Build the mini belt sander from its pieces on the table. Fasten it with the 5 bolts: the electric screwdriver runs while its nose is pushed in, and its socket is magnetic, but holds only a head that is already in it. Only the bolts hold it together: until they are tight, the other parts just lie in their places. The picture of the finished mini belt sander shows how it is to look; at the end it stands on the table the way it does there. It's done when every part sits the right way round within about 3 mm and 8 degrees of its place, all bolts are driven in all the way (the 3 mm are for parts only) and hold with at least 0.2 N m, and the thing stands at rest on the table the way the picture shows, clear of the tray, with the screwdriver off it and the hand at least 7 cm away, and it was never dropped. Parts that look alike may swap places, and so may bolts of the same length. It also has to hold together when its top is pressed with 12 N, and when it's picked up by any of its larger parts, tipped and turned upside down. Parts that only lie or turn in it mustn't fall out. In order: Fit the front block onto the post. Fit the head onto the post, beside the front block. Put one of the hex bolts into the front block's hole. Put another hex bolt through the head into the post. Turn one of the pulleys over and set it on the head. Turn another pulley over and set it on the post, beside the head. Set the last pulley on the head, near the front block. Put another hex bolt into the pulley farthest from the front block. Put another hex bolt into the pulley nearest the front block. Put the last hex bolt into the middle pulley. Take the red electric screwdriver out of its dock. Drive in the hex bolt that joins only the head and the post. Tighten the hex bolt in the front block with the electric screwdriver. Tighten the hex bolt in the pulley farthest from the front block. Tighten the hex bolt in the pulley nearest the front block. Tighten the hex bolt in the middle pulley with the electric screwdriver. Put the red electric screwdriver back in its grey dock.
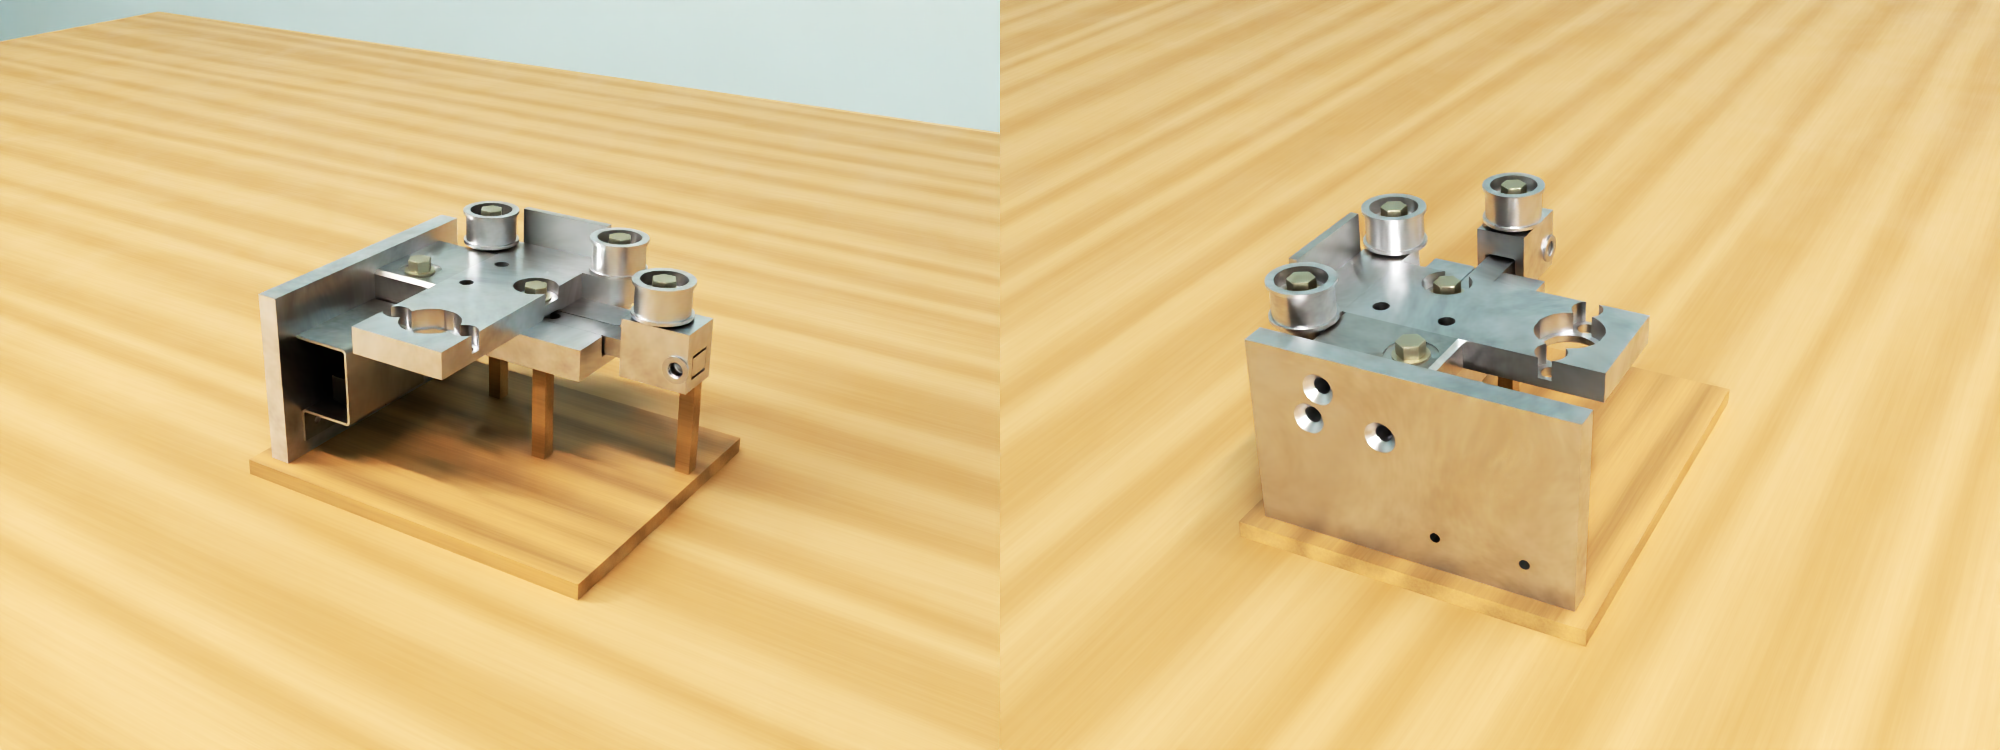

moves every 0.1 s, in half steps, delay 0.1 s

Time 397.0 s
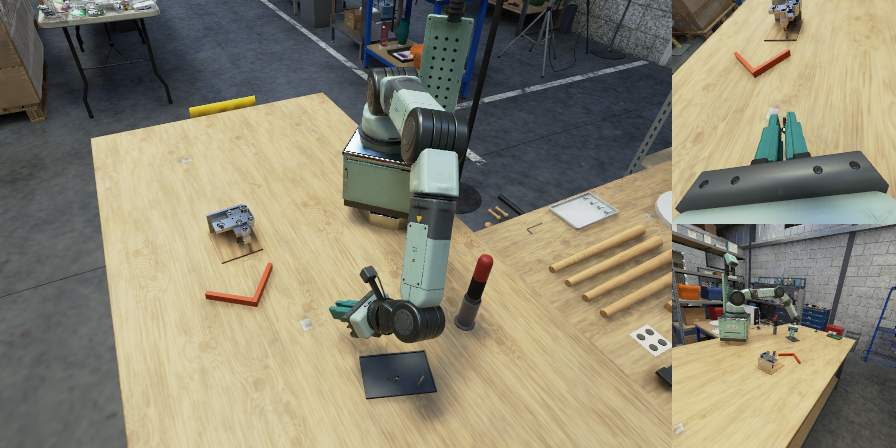C541 R496687397441562551565500576011e538586421

R413472548476496470500
R414480554474496468500
R421486557476496468500
R421490561476498470500
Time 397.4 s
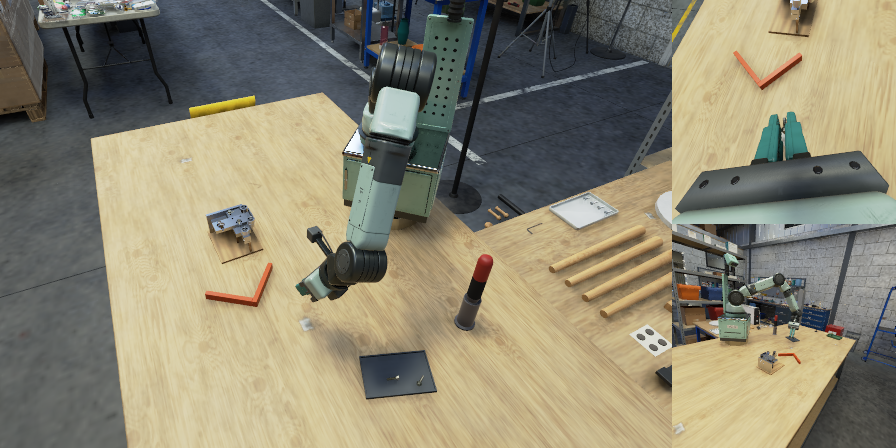C541 R478682407455582536563500578011e521566432

R424492564476498468500
R429496567476496468500
R427498572476496468500
R430500575476496468500
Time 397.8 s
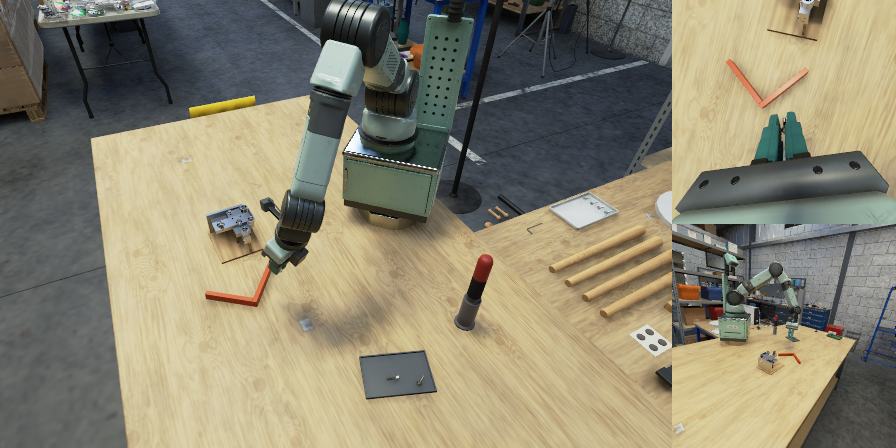C541 R463681421475595520561499580011e499556448

R435504579476496468500
R441506579476496468500
R444504583476498466500
R446504585478498465500
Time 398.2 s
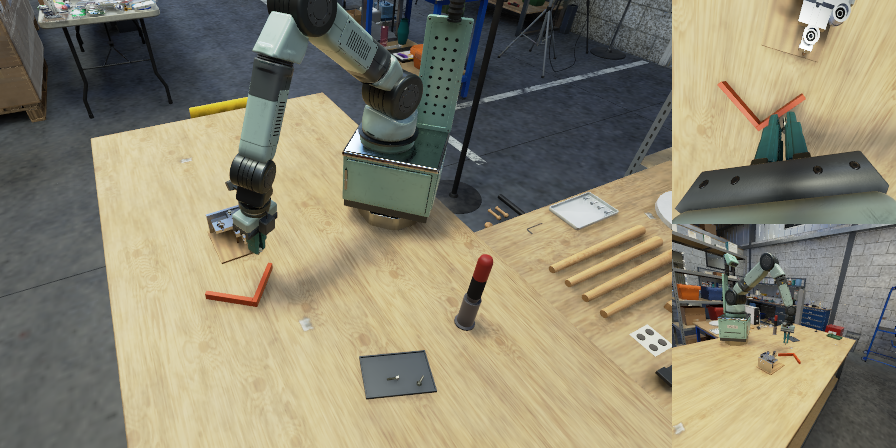C541 R450682437497600503558499581011e475554475

R452504586478496467500
R460508582478496469500
R469510566481498475500
R476514551486498480500
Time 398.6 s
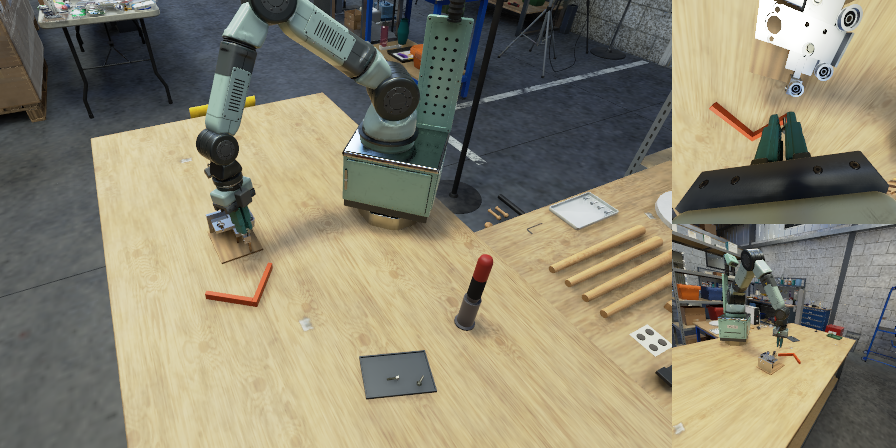C541 R441683454519597488556499583011e460562503

R487516533492498487500
R493514519497500492500
hold
R498502502
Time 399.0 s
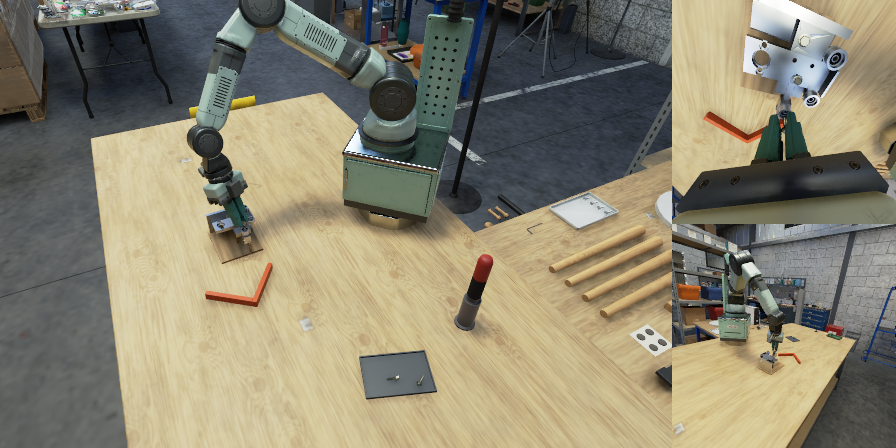C541 R438685461527595482556499583011e457567510

hold
hold
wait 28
R500502500
R500506502500500498500
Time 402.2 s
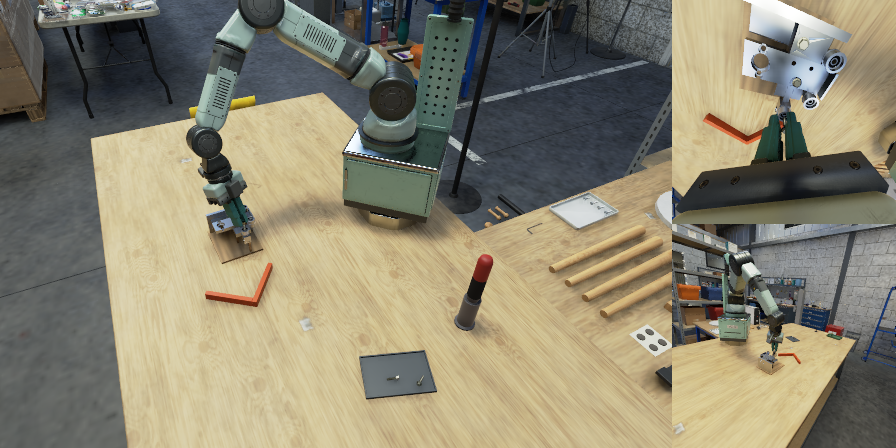C541 R438686461527595483556499583011e457567510

R500506502
R500506500
R500506500
R500508500
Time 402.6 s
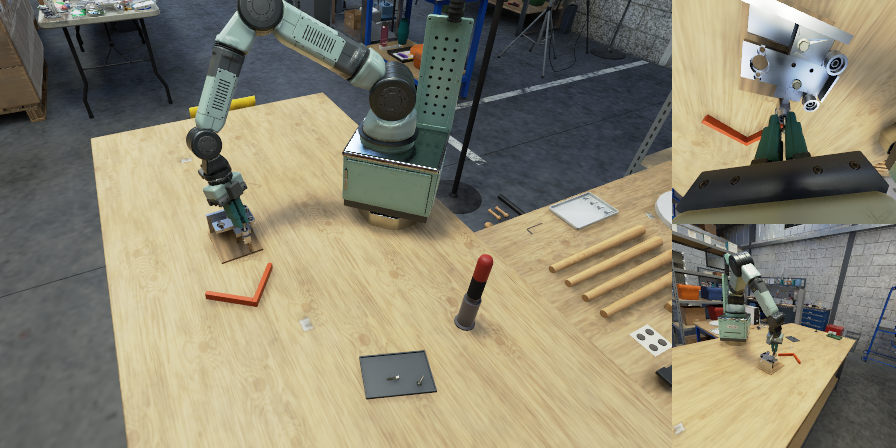C541 R438687461528594483556499583011e456568510

R500508500
R500508498
R498510498
R498510500
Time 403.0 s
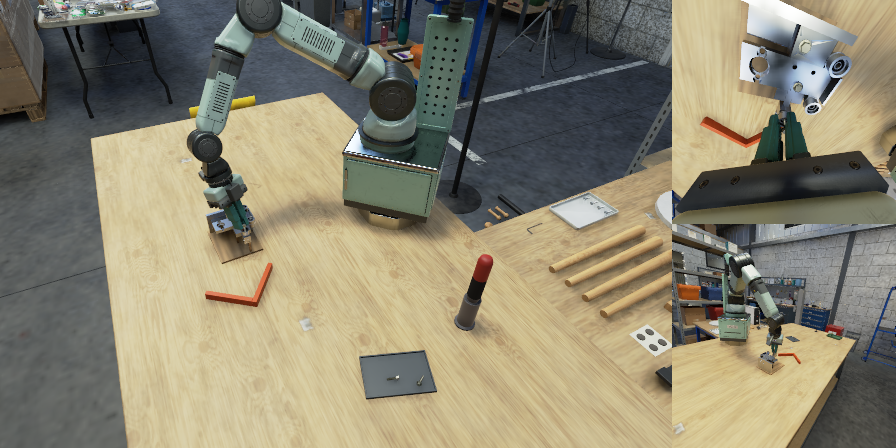C541 R438689461528594483555499583011e455570509

R500506500
hold
hold
hold
